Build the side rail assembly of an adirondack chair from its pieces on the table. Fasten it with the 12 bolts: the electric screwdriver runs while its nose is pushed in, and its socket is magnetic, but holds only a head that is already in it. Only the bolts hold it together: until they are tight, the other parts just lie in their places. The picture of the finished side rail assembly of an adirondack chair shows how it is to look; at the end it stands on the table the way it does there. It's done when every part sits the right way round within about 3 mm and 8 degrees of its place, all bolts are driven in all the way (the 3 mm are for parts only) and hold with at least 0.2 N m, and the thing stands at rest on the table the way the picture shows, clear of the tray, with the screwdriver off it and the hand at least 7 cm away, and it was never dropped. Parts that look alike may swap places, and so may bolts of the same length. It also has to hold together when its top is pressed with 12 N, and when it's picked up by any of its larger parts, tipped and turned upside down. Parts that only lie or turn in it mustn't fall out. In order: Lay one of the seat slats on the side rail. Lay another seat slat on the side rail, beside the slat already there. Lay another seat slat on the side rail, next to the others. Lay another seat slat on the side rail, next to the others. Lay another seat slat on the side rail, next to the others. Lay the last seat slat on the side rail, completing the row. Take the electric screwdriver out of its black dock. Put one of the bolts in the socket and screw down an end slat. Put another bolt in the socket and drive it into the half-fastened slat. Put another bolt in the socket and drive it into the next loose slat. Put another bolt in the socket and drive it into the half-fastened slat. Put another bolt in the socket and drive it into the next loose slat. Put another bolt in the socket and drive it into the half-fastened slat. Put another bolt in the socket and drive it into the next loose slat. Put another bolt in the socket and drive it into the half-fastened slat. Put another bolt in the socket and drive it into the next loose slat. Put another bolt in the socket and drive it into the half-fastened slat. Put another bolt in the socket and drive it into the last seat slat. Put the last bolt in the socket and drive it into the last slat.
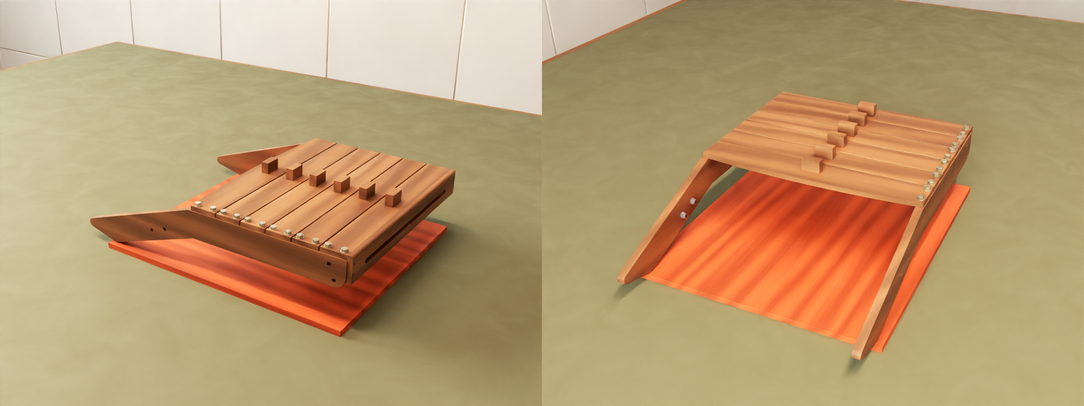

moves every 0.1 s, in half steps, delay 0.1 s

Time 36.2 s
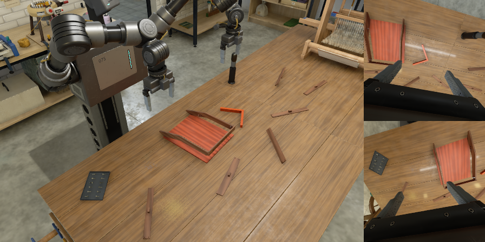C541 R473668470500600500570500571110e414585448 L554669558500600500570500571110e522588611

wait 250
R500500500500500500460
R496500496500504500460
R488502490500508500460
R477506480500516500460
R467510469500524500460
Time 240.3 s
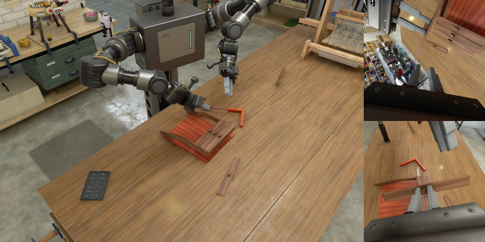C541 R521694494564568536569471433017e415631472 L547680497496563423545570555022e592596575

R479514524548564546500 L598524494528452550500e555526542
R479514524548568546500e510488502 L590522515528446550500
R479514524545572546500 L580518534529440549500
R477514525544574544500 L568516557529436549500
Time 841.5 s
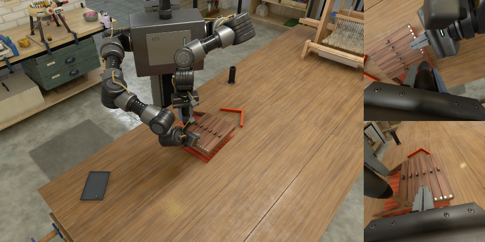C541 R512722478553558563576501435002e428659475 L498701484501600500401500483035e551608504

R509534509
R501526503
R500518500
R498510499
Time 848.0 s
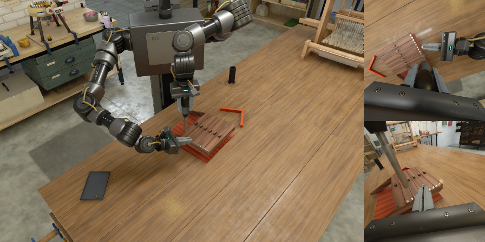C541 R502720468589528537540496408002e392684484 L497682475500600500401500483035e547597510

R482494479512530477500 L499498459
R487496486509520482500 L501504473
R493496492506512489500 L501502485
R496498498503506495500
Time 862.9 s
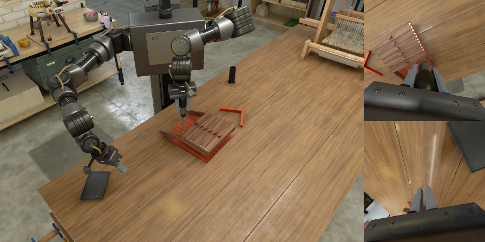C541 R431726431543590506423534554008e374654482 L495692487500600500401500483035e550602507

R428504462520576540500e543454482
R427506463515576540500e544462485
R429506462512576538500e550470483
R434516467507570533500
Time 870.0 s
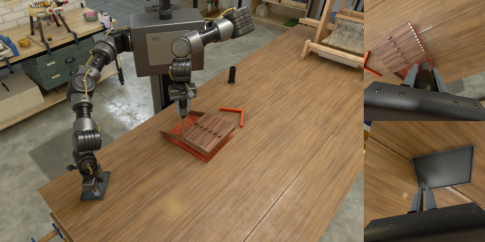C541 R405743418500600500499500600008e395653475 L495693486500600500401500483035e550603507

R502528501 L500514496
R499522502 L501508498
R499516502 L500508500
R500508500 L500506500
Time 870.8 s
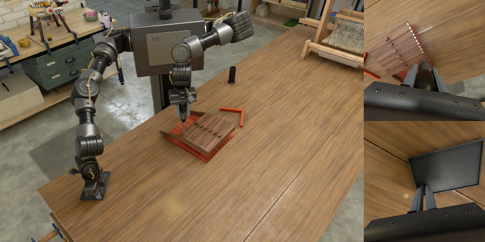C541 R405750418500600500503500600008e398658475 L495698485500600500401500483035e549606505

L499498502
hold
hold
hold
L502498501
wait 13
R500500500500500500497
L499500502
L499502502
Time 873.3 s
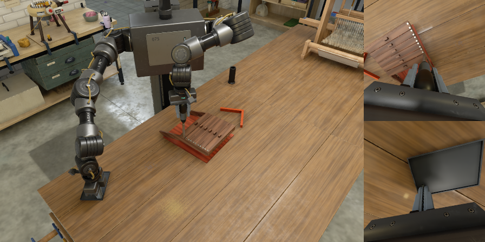C541 R405750418500600500503500600002e398658475 L495699486500600500401500483035e549607505

hold
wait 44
L500498500
L502496501
hold
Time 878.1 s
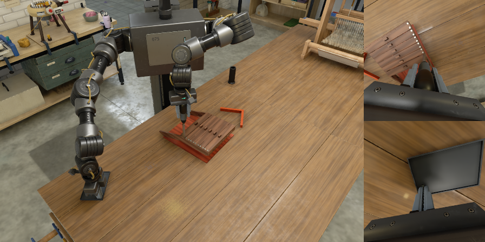C541 R405750418500600500503500600002e398658475 L495699486500600500401500483035e550607505

hold
L500500500
L500502500
hold
hold
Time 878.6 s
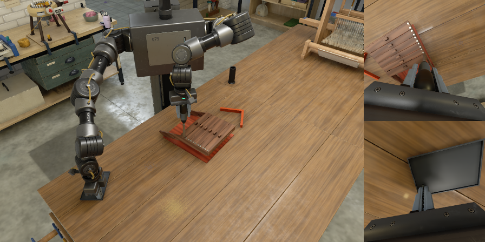C541 R405750418500600500503500600002e398658475 L495699486500600500401500483035e550607505

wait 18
L498498499
L498496499
hold
hold
L500500500
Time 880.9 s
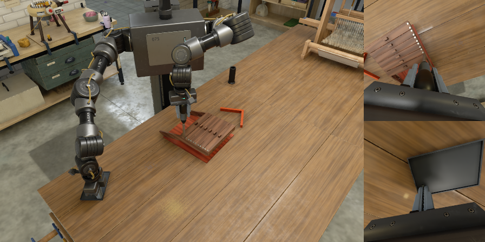C541 R405750418500600500503500600002e398658475 L495699485500600500401500483035e550607505

L500502500
hold
hold
hold
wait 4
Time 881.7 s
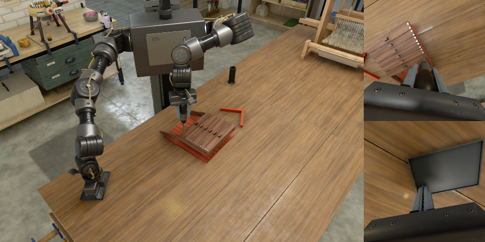C541 R405750418500600500503500600002e398658475 L495699485500600500401501483035e549608504

hold
L500500500
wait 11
R500496500 L500502500
R500490500 L500506500
R504476502 L500508500
R509458505 L500512500
R518438509500498500500
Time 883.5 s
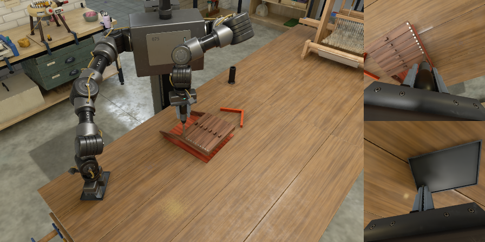C541 R405749418500600500503500600002e397657475 L495700485500600500401500483035e549608504

R526424514503494499500 L500510500
R539424521504480497500
R552434525506464494500e495444502
R562454533508444489500 L500508500
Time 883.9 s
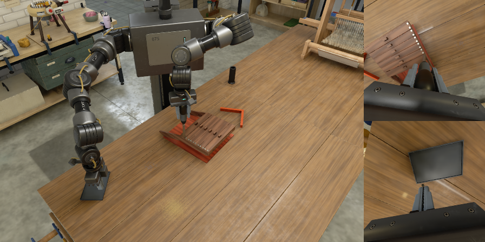C541 R410736421501600500498500600002e392647476 L495700485501600500401501483035e549608504

R572472538511428483500
R577486543510416481500
R581488543510408478500
R581492543507408474500 L500508500
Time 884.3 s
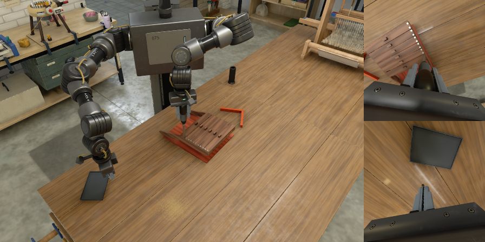C541 R421729427507600507462496592002e394641476 L495701485501600500401501483035e549608504

R583492544506408472500
R580492545502408467500
R583490544500408466500 L500508500
R580492545497410462500
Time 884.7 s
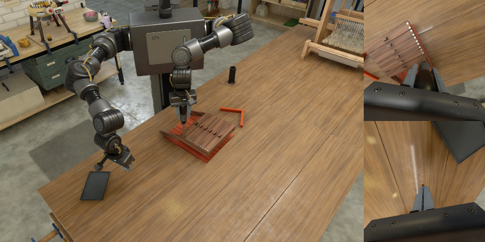C541 R438727436517597519412506547002e399638475 L495701485500600500401500483035e549608504

R580492545496412461500
R580492545493412458500 L500508500
R581490543491414457500
R582490541490418454500
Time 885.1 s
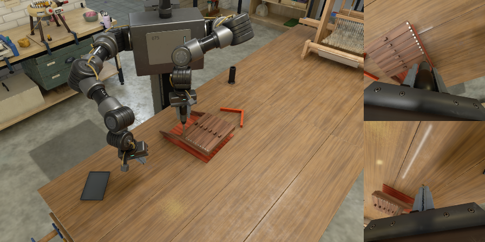C541 R452726444525592529404527497002e403637475 L495701485500600500401500483035e549608504

R582490541490418451500 L500508500
R581490543486420450500
R580490545483420446500 L500508500
R581488543482424445500 L500508500
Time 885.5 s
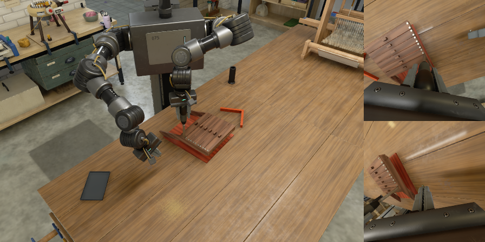C541 R470724453535585540439553442002e409637474 L495701485500600500401500483035e549608504

R581490543481426442500
R583490544478428439500 L500508500
R581490543477430438500
R579488542476434435500
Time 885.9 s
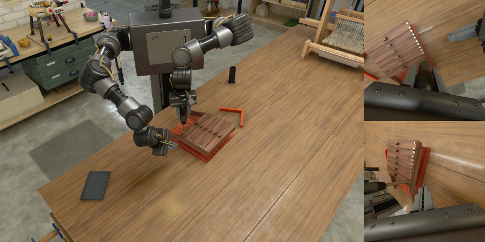C541 R485721462542576549497556417002e414638474 L495701485500600500401500483035e549609504

R579488542474436434500
R578492541473440436500
R578496541474444439500
R568506538478456448500
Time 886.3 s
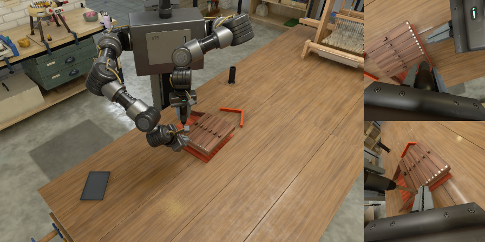C541 R499719469549567557547535419002e420641474 L495701485500600500401500483035e549609503

R561518539482466457500
R543530534490480472500
R529538527494490486500
R517540518
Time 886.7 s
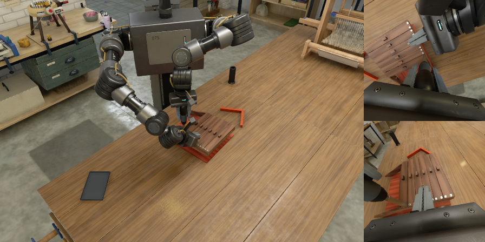C541 R511721477552558562575504434002e427648475 L495701485500600500402500482035e550609503

R510536507
R504528502 L500504500
R500518500 L500502500
R500510500 L500498500
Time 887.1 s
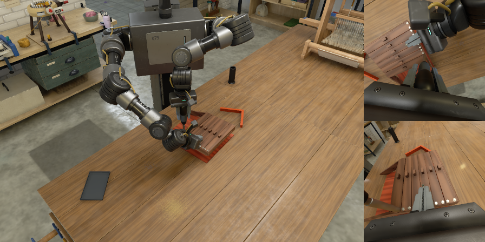C541 R515728480553557563577500436002e429653475 L495701485500600500401500483035e549609503

R500506500 L500498500
L500498500
hold
hold
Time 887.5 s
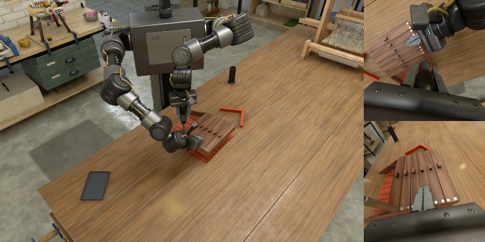C541 R515730480553557563576500436002e430654475 L495701485500600500401500483035e550608504

hold
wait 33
L500498500
L500496500
L499492502
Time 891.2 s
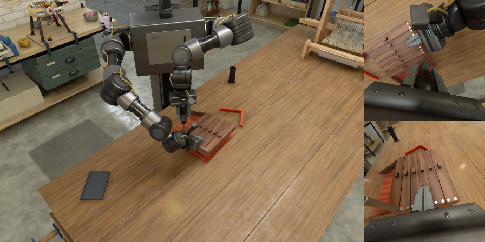C541 R515730480553557563576500436002e430654475 L495701485500600500401500483035e550608504

L499488502
L499484502
L500482500
R500498500
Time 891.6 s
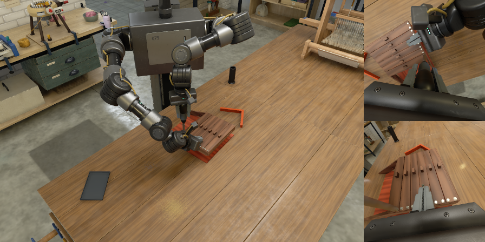C541 R515730480553557563576500436002e430654475 L495699486500600500401500483035e550607504

R498494499 L500494500
R493484496501502498500
R484476492
R476472485503508495500 L500490500
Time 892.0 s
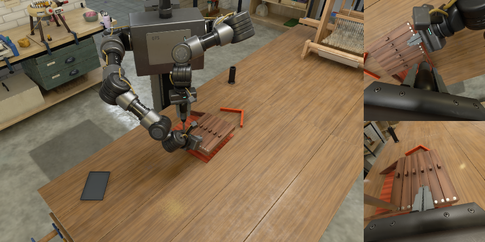C541 R514728480554557562576500435002e429653475 L495698485500600500401500483035e550606505

R469470477505516491500 L499478497
R466470471508526484500 L500460491
R461474466511534479500 L500446482
R463480467515542472500 L503436470
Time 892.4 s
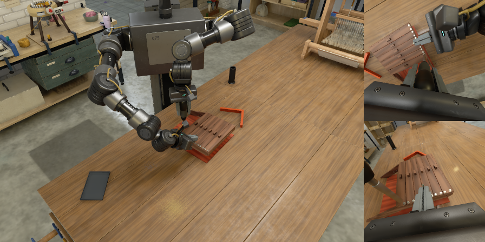C541 R508723475564551557568497426002e418652474 L496693484500600500401500483035e550604506

R465486468518548466500 L504434454
R469490468519550465500 L505446444e477470517
R472492467519550465500 L504458437
R475492471517544468500e423576538 L501478442
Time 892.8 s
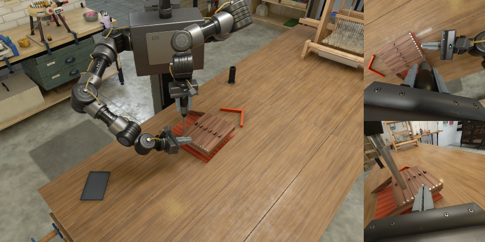C541 R502720469588529538541495409002e395664477 L496682476500600501401500483035e548598509

R478492477515536472500 L502492449
R484494483511524479500 L504502463
R490498488508516486500 L506504476
R495498493505510491500 L504502488
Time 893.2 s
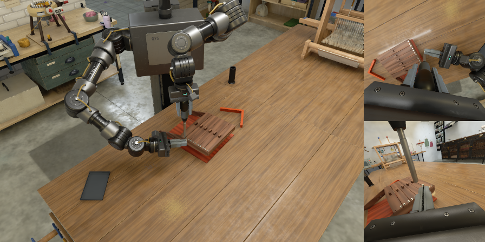C541 R498719465597512521521498402002e383677484 L497680467500600501401500483035e542598509

hold
L500498500
hold
hold
hold
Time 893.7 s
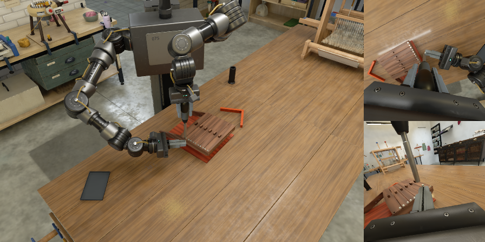C541 R497719464598508516517500401002e381680486 L497681466500600500401500483035e541599508

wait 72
L500500496
L499506488
L499508488
L500510491
L500506496
